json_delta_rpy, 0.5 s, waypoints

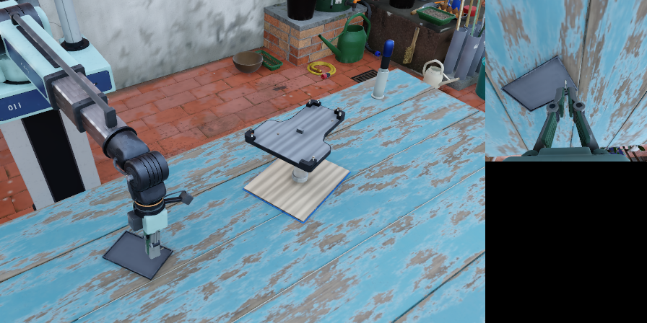R 696 83 61, 8 -12 -99, 99 8 7, 6. Base. Camera 1346 -88 878, -64 42 -65, 55 84 0

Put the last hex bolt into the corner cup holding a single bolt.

{"arm": {"position": {"x": 7.2, "y": 45.0, "z": 21.3}, "rotation": {"roll": 19.0, "pitch": 5.4, "yaw": -29.1}, "grip": 0.00}, "base": {"forward": 0.0, "left": 0.2, "turn_left": 0.0}}
